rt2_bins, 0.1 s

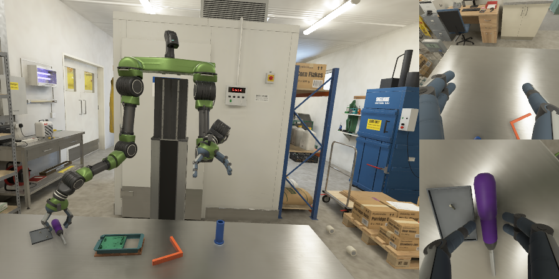R 438 -454 790, -4 -3 -100, -67 74 0, 46, tips 0 -32 146, 12 31 147, -12 31 147. L 633 264 1163, 78 16 -60, 9 -99 -14, 118, tips 0 68 145, 12 -67 146, -12 -67 147. Base. Camera 1471 210 1433, -98 4 -17, 3 100 6

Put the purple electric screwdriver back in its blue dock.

0 128 127 127 128 128 128 176 128 121 130 128 132 129 128 132 129 128 128 128 128 128 128 17 128 128 128 128 128 128 128 128 128 128 128 128
